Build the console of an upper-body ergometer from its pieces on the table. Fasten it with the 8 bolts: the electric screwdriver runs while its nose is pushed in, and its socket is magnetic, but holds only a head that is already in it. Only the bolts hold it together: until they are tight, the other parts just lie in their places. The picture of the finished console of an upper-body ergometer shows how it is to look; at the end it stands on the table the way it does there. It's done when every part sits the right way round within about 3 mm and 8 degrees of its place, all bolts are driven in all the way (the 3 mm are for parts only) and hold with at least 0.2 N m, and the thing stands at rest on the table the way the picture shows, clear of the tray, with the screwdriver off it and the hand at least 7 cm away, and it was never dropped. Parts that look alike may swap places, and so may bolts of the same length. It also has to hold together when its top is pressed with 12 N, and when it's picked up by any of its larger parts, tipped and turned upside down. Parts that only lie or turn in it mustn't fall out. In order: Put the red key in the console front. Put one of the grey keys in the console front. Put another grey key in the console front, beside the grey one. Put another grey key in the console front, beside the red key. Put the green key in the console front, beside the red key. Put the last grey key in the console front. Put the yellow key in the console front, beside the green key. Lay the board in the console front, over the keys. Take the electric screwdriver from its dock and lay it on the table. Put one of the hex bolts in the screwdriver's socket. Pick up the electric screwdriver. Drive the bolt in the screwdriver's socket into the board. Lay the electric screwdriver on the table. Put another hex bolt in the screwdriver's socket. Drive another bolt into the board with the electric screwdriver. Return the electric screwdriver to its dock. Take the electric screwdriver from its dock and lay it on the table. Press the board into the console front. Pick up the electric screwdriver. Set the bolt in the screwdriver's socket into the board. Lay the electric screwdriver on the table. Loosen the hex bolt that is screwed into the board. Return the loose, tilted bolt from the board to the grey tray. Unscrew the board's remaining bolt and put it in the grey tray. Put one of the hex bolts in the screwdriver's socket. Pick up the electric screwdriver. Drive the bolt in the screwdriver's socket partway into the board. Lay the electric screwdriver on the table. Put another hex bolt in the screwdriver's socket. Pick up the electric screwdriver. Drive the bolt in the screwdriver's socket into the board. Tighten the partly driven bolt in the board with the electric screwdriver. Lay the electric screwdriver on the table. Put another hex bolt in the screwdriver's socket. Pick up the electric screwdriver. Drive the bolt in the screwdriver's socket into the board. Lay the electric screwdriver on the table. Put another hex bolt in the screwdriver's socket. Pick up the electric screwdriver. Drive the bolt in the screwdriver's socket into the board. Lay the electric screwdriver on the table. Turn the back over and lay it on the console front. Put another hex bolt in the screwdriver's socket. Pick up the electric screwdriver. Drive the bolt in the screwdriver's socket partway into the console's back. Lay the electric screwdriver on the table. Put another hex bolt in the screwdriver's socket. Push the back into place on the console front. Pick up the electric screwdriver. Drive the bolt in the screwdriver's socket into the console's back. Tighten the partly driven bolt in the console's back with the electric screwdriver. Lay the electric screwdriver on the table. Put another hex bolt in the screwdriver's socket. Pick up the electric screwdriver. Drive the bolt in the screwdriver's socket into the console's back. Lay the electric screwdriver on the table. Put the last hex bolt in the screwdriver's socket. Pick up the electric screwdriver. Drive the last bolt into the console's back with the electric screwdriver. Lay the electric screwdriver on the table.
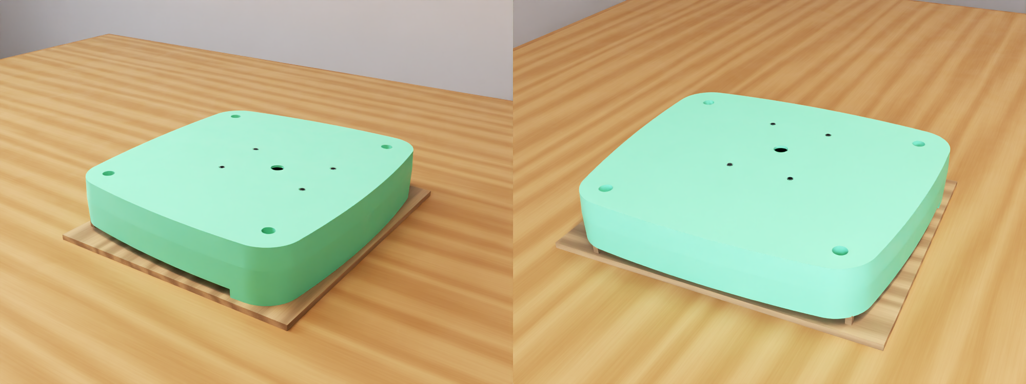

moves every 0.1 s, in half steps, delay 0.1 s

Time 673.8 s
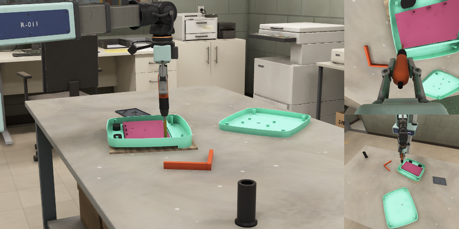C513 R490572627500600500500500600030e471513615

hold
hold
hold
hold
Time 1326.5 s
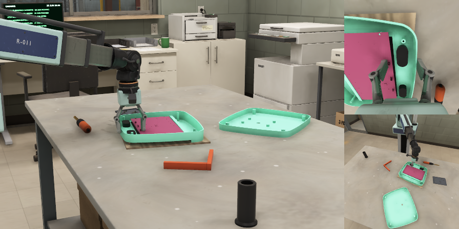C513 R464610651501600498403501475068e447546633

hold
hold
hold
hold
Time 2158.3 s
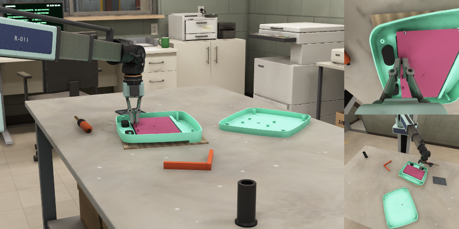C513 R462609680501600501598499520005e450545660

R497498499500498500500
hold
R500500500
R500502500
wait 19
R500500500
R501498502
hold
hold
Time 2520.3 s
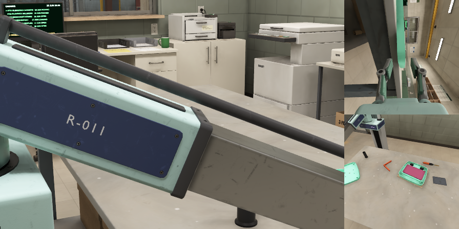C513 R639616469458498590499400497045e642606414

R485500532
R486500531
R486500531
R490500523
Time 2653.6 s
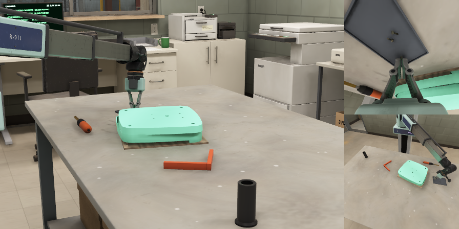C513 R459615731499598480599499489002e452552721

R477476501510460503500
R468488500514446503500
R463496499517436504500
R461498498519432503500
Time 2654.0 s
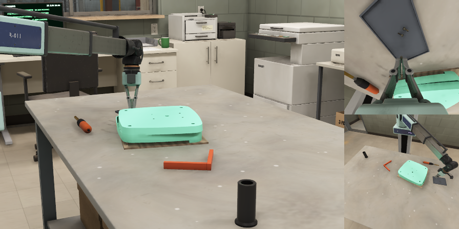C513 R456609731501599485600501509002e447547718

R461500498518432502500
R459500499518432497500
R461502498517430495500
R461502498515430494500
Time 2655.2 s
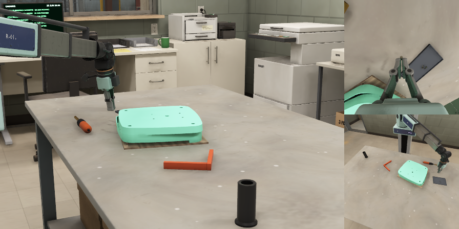C513 R435609729509598520523478595002e423546696

R461498500510432477500
R461500498509434475500
R461500498509434473500
R460500496509436473500
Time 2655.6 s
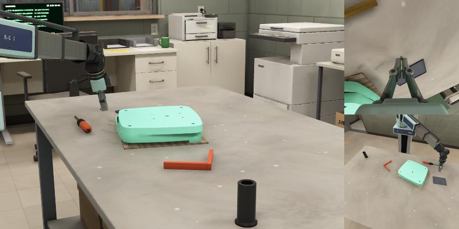C513 R429609729512594531481471594002e415548690

R460500496508436471500
R458498497507438467500
R458498497508438465500
R461498498507438463500
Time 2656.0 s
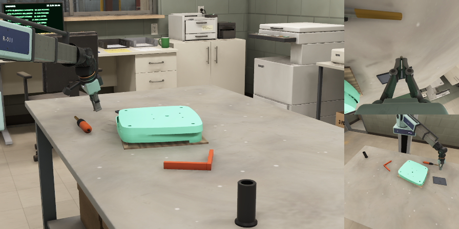C513 R423609728514590541442474577002e407550683

R460500496507440463500
R461500498504440462500
R461500498504442460500
R461498498503444458500
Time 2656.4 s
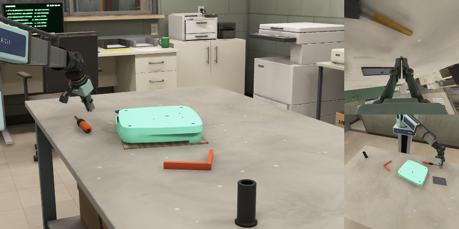C513 R418608728517585550417485554002e400552677

R460498496504444455500
R460498496504446455500
R461498498503446454500
R459496499503448452500
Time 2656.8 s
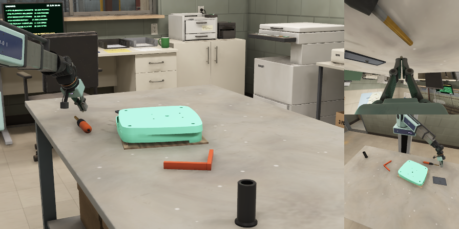C513 R411608728520578559402511518002e392555671

R459498499502450450500
R460498496502452450500
R466504496502460456500
R476512494502470467500
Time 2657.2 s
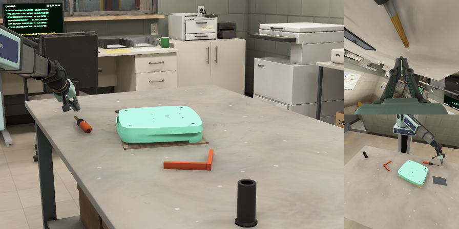C513 R404607728523571567409540489002e385558666

R486524492503480480500
R494534491500490489500
R501528491
hold
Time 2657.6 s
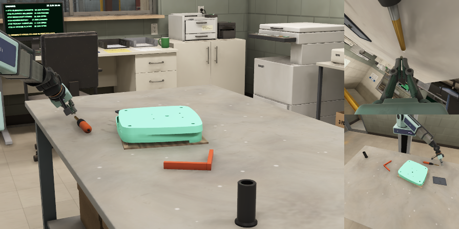C513 R401609727524566571418553478002e382563663

R501506497
R500502500500500500500
hold
R500500500
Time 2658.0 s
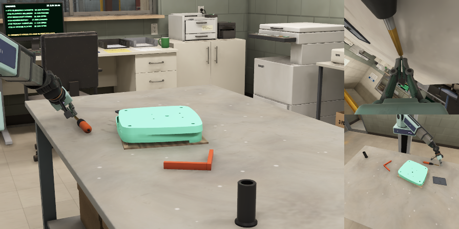C513 R401612727524566571419554477002e383565662

hold
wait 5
R502500493
R502502484
R504502477
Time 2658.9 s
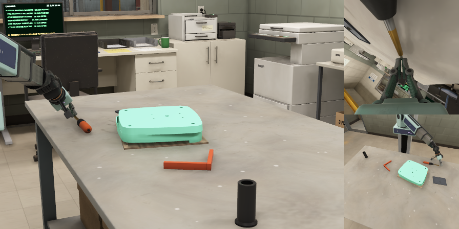C513 R401612726524566571419554477002e383565662

R504502477
R503500481
R504500488
R503500492
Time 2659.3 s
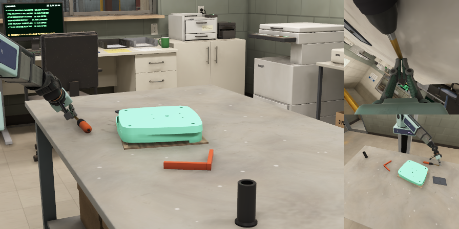C513 R402612722524566571419554477002e383565658

R504500494
R503498492499500503500
R505498492496498506500
R507496495491496514500
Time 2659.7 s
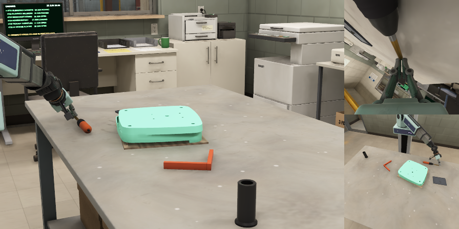C513 R403612721523566571419553477002e384565657

R507496497485494521500
R507496497479494530500
R506498498474492534500
R506498500471492537500
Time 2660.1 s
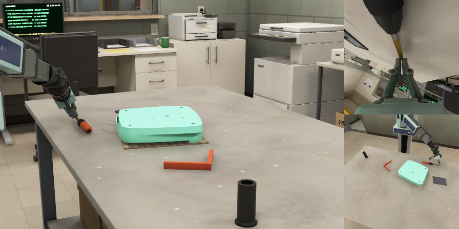C513 R403612721512575566413540470002e389561659

R504498500472492539500
R504498500473492541500
R506500500475492540500
R508500499477494539500
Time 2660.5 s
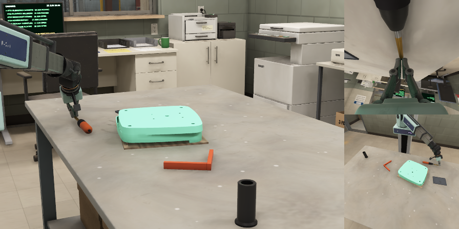C513 R403612721490585552409514461002e400556666

R508500499477494539500
R506502498477496541500
R506502498478496543500
R506502498480496542500
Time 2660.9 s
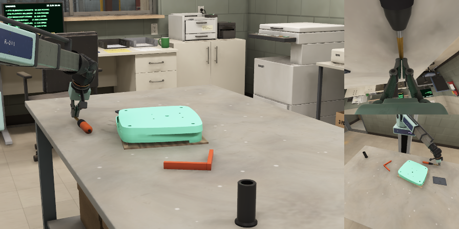C513 R404612720468586540410486458002e412555673

R506502500477496541500
R506504500477496541500
R507504502477496541500
R506504500479496538500
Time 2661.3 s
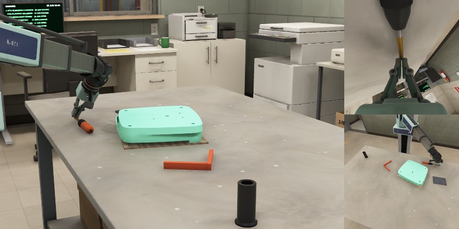C513 R404613720446580528418459459002e424558681

R506504500480496531500
R504502499487498510500
R501500497495500487500
R498498494503500469500
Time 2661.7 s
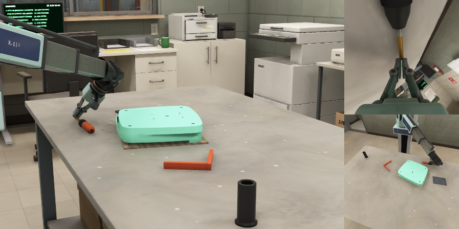C513 R405613720435573519426444463002e433563687

R498498494510502460500
R498498494513502456500
R497498497517500455500
R494498500516500457500
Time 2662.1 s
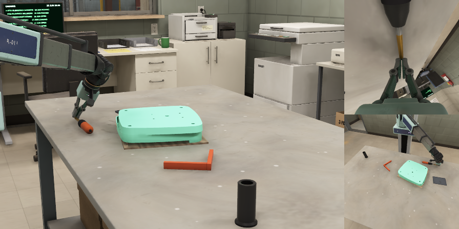C513 R405613719453585524415464461002e424557684

R493498505515500462500
R494498507511500474500
R496498506
hold
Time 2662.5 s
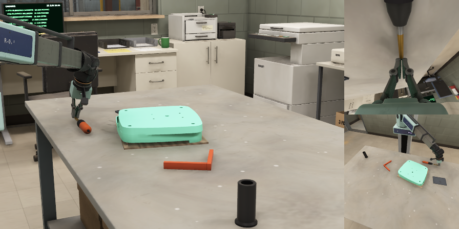C513 R404613720470591530410484459002e413553679

hold
R499500503
hold
hold
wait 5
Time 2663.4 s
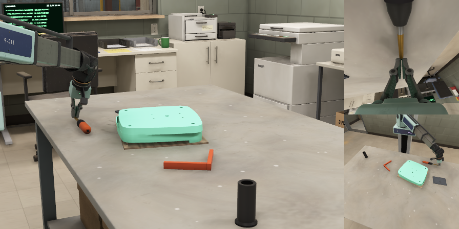C513 R404613720471591531410485459002e412553679

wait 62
R499500503500500500514
R499500503500500500505
hold
hold
hold
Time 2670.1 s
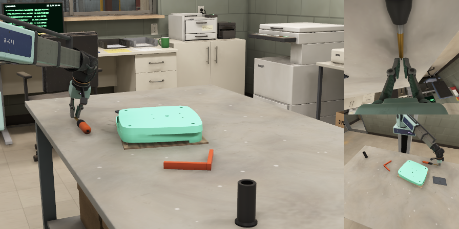C513 R404613720471591531410485459011e412553679

hold
R500492500
R499474503
R503464490497500497509
R510466470490500491500
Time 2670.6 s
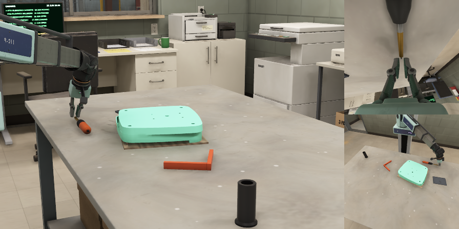C513 R404612720471591531410485459011e412552679

R522478440481500484521
R533488410471500475500
R543496389465500471509
R546502381462500470500
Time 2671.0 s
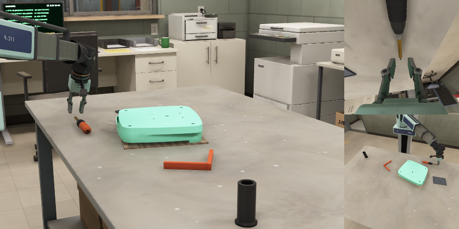C513 R407607712479595522409489460032e411545676

R541502396466500473500
R533502420473500476504
R522502451483500483500
R511502474
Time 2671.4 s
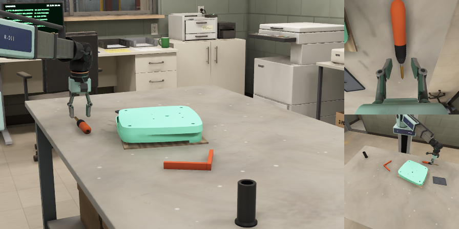C513 R415607693495600503408497461048e408543669

hold
hold
hold
hold
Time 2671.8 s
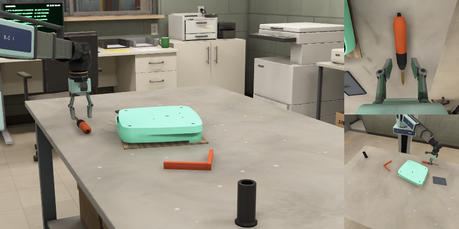C513 R416607690499600499408499461048e408543667

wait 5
R501510497498498501500
R503526492
R503540492
R500546496
